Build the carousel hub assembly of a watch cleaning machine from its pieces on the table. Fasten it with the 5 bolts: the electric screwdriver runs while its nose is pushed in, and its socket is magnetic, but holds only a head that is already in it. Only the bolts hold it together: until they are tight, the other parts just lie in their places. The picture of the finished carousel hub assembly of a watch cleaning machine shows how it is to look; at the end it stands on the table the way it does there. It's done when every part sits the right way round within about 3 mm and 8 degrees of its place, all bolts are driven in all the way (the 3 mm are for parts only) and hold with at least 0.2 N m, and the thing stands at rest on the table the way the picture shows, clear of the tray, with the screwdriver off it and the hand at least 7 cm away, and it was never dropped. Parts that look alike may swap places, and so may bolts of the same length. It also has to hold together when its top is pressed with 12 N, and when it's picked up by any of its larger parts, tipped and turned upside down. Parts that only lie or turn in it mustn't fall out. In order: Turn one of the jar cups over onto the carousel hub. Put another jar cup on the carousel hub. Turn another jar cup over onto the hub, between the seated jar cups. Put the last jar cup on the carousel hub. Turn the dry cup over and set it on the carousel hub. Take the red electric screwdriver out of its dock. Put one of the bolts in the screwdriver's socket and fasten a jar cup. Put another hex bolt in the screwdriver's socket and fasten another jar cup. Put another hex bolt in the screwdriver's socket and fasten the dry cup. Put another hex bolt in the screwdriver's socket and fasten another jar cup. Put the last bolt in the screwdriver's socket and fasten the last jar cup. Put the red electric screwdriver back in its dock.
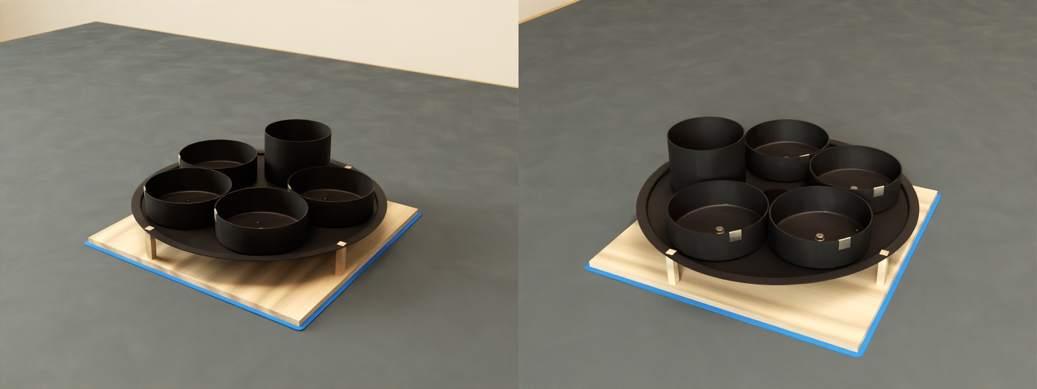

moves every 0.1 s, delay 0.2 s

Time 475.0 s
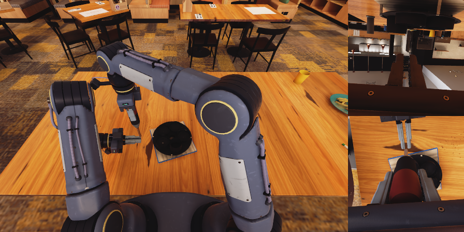C550 R465610336499600499481501598037e528548290 L463656336595524519480501598007e436570316 E500550

hold
hold
hold
hold
hold
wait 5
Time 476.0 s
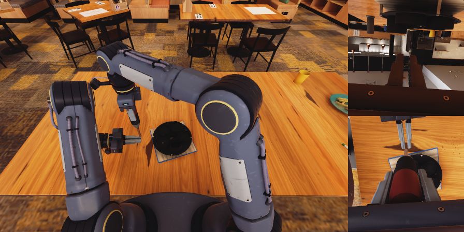C550 R465610336499600499481501598037e528548290 L463656336595524519480501598007e436570316 E500550

hold
hold
hold
hold
hold
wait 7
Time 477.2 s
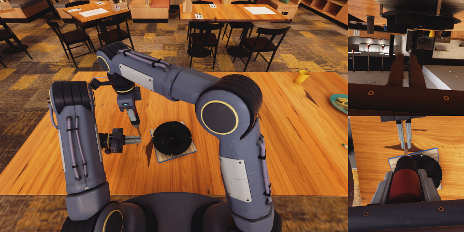C550 R465610336499600499481501598037e528548290 L463656336595524519480501598007e436570316 E500550

hold
hold
hold
hold
hold
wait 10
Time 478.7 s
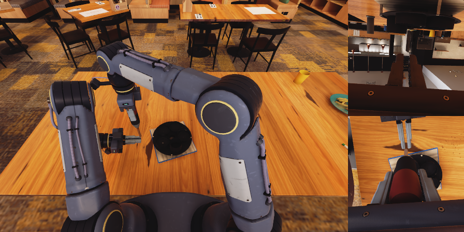C550 R465610336499600499481501598037e528548290 L463656336595524519480501598007e436570316 E500550

hold
hold
hold
hold
hold
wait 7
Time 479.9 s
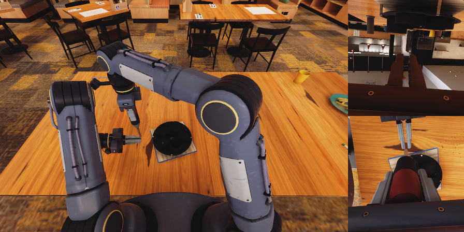C550 R465610336499600499481501598037e528548290 L463656336595524519480501598007e436570316 E500550

hold
hold
hold
hold
hold
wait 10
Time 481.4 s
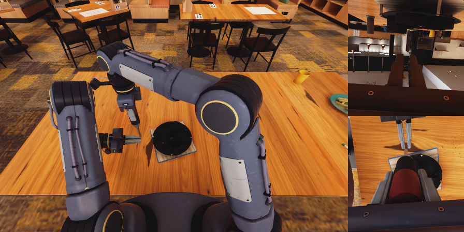C550 R465610336499600499481501598037e528548290 L463656336595524519480501598007e436570316 E500550

hold
hold
hold
hold
hold
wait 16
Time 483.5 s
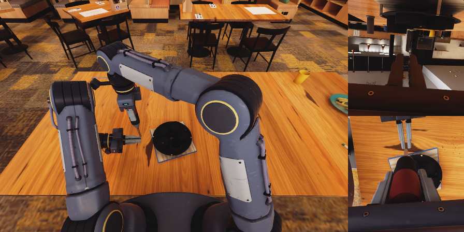C550 R465610336499600499481501598037e528548290 L463656336595524519480501598007e436570316 E500550

hold
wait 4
R504498501 L500499499
R507499505 L499499499
R513500511 L496499499
R519501516 L494499498
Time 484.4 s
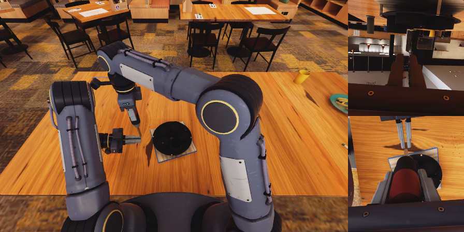C550 R466610337499600499481501598037e529548290 L463656336595524519480501598007e436570316 E500550

R526502522 L491500497500501502500
R530504527 L487501496501504503500
R532505531 L482502495501509506500
R530505531 L479503493500513509500
R528507528 L475504491501519513500
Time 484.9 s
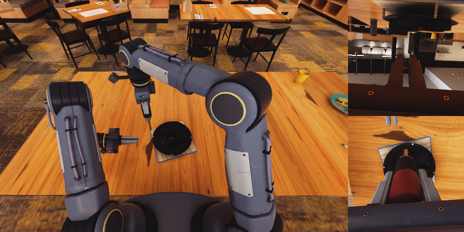C550 R478613350499600499481501598037e535549295 L457657334595528513486499599007e434571316 E500550

R524510523 L472506490502524517500e513500503
R518515515 L468507490504527520500
R512520508 L467507491505529520500
R506522503 L464506491507530520500
R503522501 L463505492509530519500e517496501
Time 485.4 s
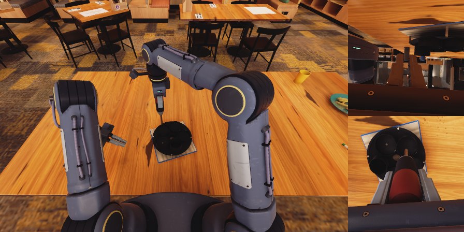C550 R489621361499600499481501598037e539552301 L441660330580556477530498595007e439570317 E500550

R501517499 L463505494512530518500
R500511499 L462506495514531517500
R500504498 L462506496516531515500
L463506497517530513500e510486490
L464505498518530511500
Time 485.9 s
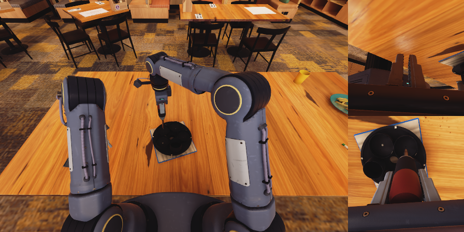C550 R489629362499600499481501598037e538554302 L421664326538583459576497565007e446565314 E500550

R501498499 L463505498519530510500
L463504500521530508500
L466503501521530505500
L467503501519531503500
L466503500516532502500e470490480
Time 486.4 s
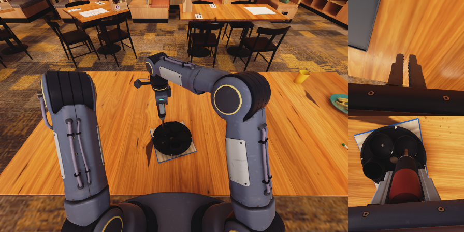C550 R489629362499600499481501598037e538554303 L401667326506598481599497515007e443555304 E500550

L466503499512532500500
L465503498509534499500
L466504497506534499500
L467505496503532500500
L472508496501527500500
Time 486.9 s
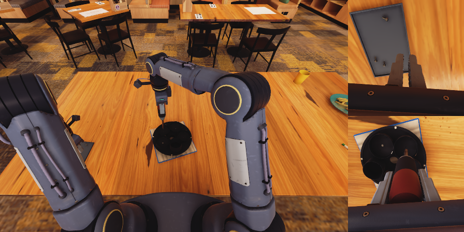C550 R489630362499600499481500598037e539554303 L383669326501600500590499456007e426553295 E500550

L479512497500521500500
L486514498500515500500
L492514498500509501500e492512508
L497512499
L499508499
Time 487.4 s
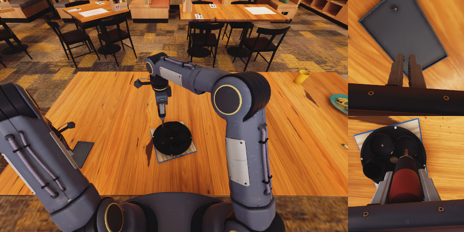C550 R489630362499600499481501598037e539554303 L372676325501600500569499428007e416559296 E500550

L500504499501500500500
hold
hold
hold
hold
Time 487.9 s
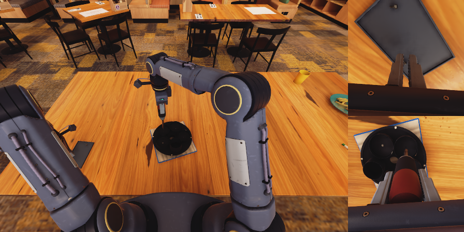C550 R489629362499600499481500598037e539554303 L371678325501600500568500427007e415561297 E500550

hold
hold
hold
hold
hold
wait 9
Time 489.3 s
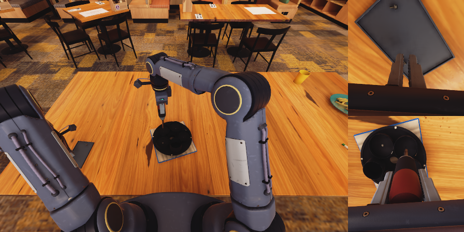C550 R489629362499600499481501598037e539554303 L371678325501600500568500427007e415561297 E500550

hold
hold
hold
hold
hold
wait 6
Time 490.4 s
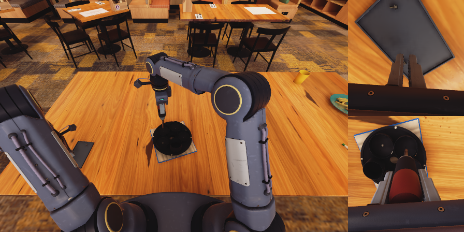C550 R489629362499600499481501598037e539554303 L371678325501600500568500427007e415561297 E500550

hold
hold
hold
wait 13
R501501499 L501500499500496500500
R502504499 L500502500500492500500
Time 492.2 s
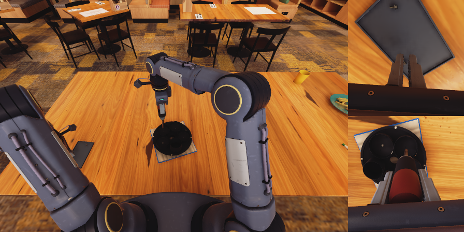C550 R489629362499600499481501598037e539554303 L371678325501600500568500427007e415561297 E500550

R502510499 L499504500500485500500
R502513498 L499506499500480500500
R502512498 L499507499500481500500
R501509499 L499507500500485500500
R501505499 L500507500500491500500
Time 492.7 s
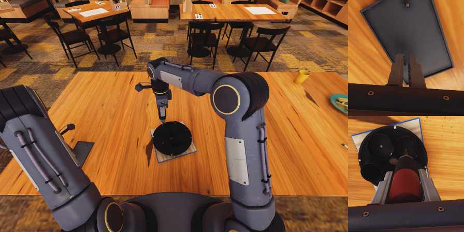C550 R490635362499600499481500598037e539554304 L371681325501600500585499448007e415563300 E500550

R500501498 L501506499
R501499498 L501504499
L501504499500500500493
hold
hold
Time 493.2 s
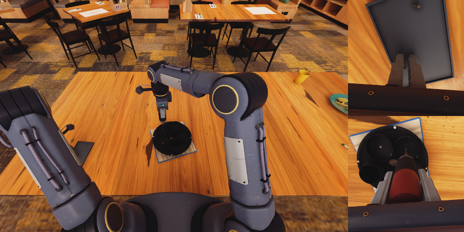C550 R489637362499600500481500598037e538555304 L370683325501600500589499455007e415565302 E500550

hold
hold
hold
hold
hold
hold
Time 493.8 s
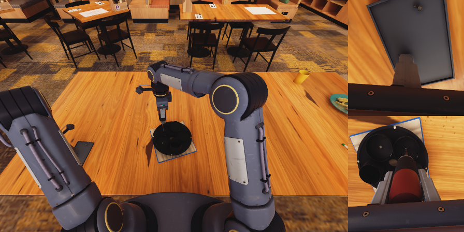C550 R489637362499600500481500598037e538555304 L370683325501600501589500455000e415565302 E500550

hold
hold
hold
hold
hold
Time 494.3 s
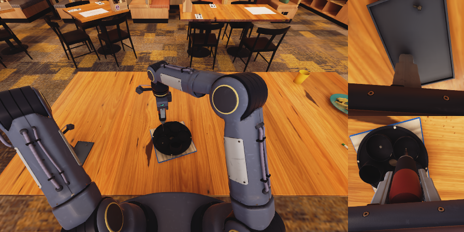C550 R489637362499600500481500598037e538555304 L370683325501600501589500455000e415565302 E500550

hold
hold
hold
hold
hold
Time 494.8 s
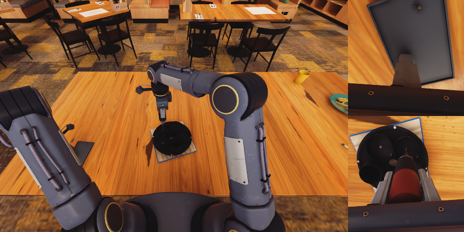C550 R489637362499600500481500598037e538555304 L370683325501600501589500455000e415565302 E500550

hold
hold
hold
hold
hold
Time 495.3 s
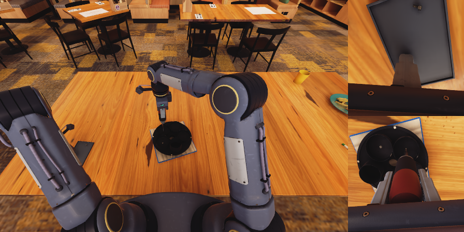C550 R489637362499600500481500598037e538555304 L370683325501600501589500455000e415565302 E500550

hold
hold
hold
hold
hold
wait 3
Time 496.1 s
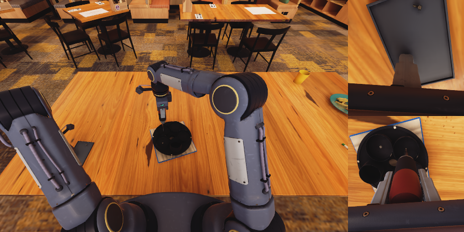C550 R489637362499600500481500598037e538555304 L370683325501600500589499455000e415565302 E500550

hold
hold
hold
hold
hold
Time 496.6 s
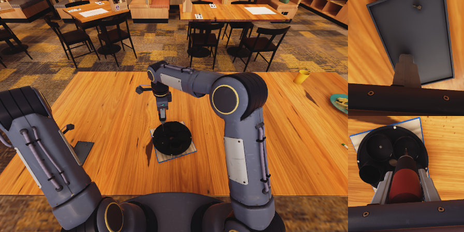C550 R489637362499600500481500598037e538555304 L370683325501600500589499455000e415565302 E500550

hold
hold
hold
hold
hold
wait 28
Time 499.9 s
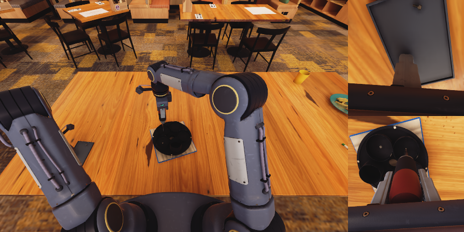C550 R489637362499600500481500598037e538555304 L370683325501600500589499455000e415565302 E500550

hold
hold
hold
hold
hold
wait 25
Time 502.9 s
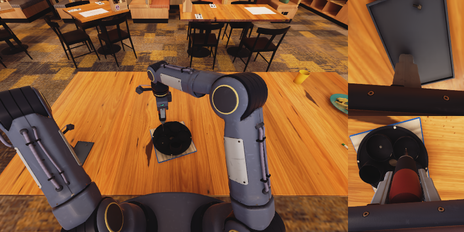C550 R489637362499600500481500598037e538555304 L370683325501600500589499455000e415565302 E500550

hold
hold
hold
hold
hold
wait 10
